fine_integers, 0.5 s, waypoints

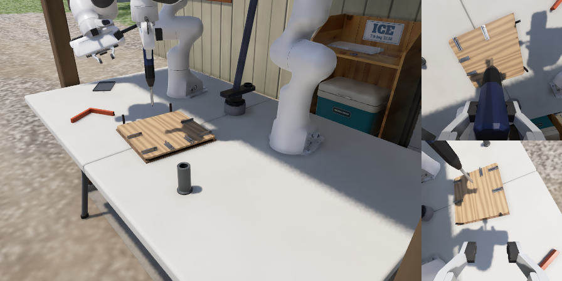R 470 -262 274, -2 68 -73, 93 -26 -26, 40. L 409 -24 327, 0 -1 -100, -43 -90 1, 33. Camera 945 966 587, -56 -67 -48, -77 64 0
46965,-26193,27373,-20276,-13866,-5291,3965,40916,-2417,32695,30559,-6891,86,3345

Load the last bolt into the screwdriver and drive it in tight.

45300,-32104,27010,-23872,-14399,-1387,3965,30864,7509,28608,30738,-6265,-6,0
